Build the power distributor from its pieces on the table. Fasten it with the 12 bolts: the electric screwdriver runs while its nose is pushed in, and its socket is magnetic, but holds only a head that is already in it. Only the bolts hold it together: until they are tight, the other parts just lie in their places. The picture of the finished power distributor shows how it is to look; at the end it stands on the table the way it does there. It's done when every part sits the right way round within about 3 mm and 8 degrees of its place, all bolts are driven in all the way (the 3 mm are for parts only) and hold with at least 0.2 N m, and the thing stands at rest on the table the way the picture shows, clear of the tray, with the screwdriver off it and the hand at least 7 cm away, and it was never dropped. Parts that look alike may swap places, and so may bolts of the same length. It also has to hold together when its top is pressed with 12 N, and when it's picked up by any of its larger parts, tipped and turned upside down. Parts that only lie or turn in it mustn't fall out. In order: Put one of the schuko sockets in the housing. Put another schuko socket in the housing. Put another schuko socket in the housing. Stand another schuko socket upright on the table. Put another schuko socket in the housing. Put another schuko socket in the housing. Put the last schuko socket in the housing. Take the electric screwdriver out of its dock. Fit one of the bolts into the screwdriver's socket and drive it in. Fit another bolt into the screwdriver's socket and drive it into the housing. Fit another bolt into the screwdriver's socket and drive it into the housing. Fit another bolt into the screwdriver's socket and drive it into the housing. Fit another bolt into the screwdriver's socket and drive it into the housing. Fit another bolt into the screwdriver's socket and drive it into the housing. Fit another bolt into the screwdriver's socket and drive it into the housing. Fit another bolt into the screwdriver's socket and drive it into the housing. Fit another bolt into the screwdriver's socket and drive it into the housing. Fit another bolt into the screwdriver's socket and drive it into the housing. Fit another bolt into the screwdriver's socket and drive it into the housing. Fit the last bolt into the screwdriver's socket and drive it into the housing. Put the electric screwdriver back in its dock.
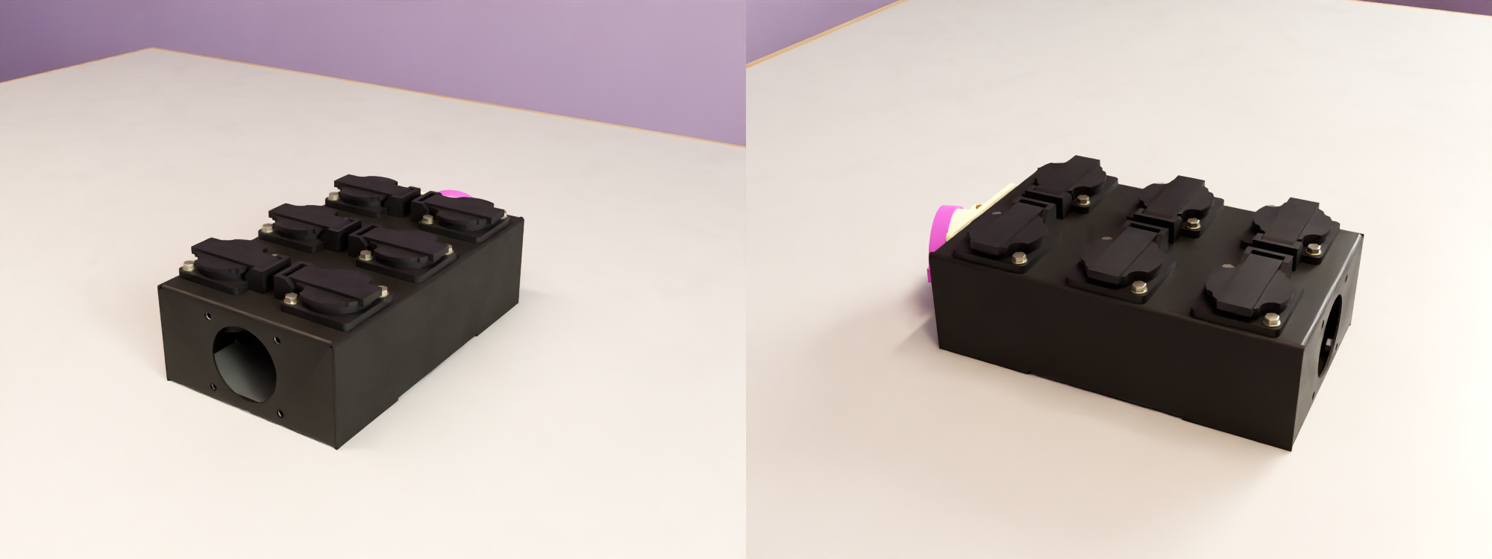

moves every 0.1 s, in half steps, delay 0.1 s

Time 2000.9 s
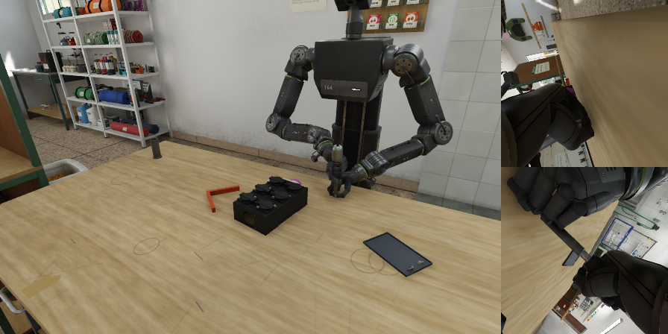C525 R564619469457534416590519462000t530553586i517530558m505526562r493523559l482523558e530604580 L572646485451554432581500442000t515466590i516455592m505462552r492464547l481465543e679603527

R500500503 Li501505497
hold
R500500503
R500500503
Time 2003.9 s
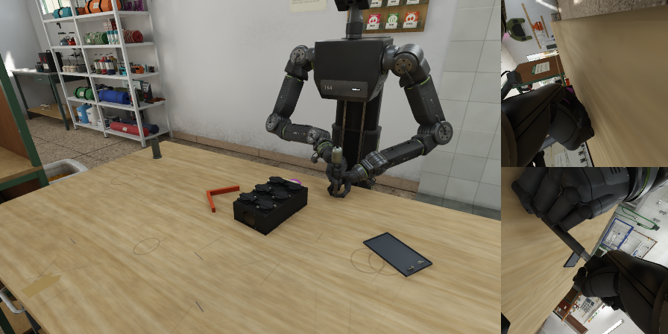C525 R564620469458535416591518462000t530553586i517530558m505526562r493523559l482523558e530604580 L572646485451554432581500442000t515467590i516455591m505462552r492464547l481465543e679603527

hold
hold
R501498504
hold
hold
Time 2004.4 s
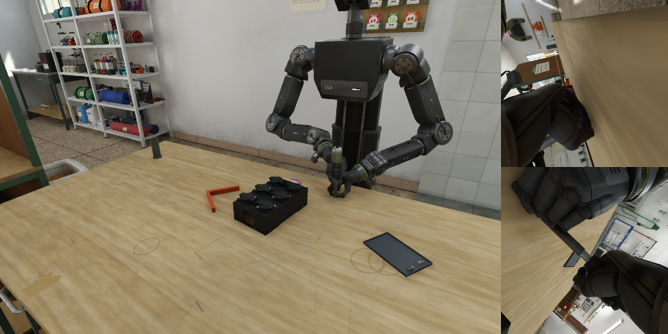C525 R564620469458535416591519462000t530553586i517530558m505526562r493523559l482523558e530604581 L572646485451554432581500442000t515467590i516455591m505462552r492464547l481465543e679603527

hold
hold
R500500503
hold
hold
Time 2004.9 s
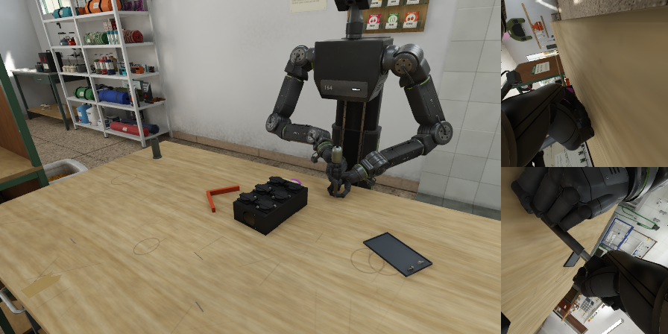C525 R564620469458535416590519462000t530553586i517530558m505526562r493523559l482523558e530604581 L572646485451554432581500442000t515467590i516455591m505462552r492464547l481465543e679603527

hold
hold
hold
Ri500507488
hold
hold
Rr498514486
hold
hold
hold
Rm499514487
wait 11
Rm500514487
hold
hold
hold
hold
hold
hold
Ri501507489
hold
hold
hold
